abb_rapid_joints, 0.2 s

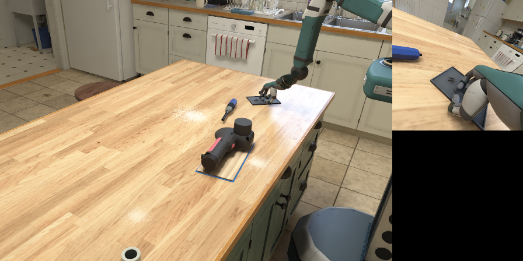R joints 13 63 113 -38 25, 571 -92 1, 19 22 -96, 83 -55 4, 7, tips 18 32 105, 18 63 108, 6 44 74. Torso joints 698. Base. Camera 78 1395 653, 45 -76 -47, -85 -53 4
MoveAbsJ [13.3,63.0,113.1,-38.0,25.4], vmax, fine, tool0;
g_MoveTo 6.6;
Set_thumb [17.8,31.9,104.9];
Set_index [17.9,63.3,107.6];
Set_middle [5.9,43.7,74.3];
Set_torso [698.0];
Set_base [0.0,0.0,0.0];

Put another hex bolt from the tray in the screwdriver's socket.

MoveAbsJ [13.2,63.6,112.6,-38.1,25.5], vmax, fine, tool0;
g_MoveTo 7.9;
Set_thumb [17.4,30.5,106.2];
Set_index [17.7,62.5,107.6];
Set_middle [5.9,43.7,74.4];
